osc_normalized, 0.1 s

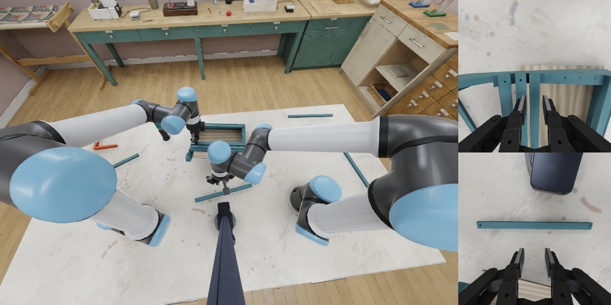R 168 -4 124, 0 0 -100, -17 99 0, 34. L 419 111 131, -6 4 -100, 99 -14 -6, 26. Camera -94 -7 847, 49 -6 -87, -11 -99 0

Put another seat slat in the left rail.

[0.000, -0.003, -0.006, 0.000, 0.000, -0.049, 0.20, 0.000, 0.000, 0.028, 0.000, 0.000, 0.000, 0.38]
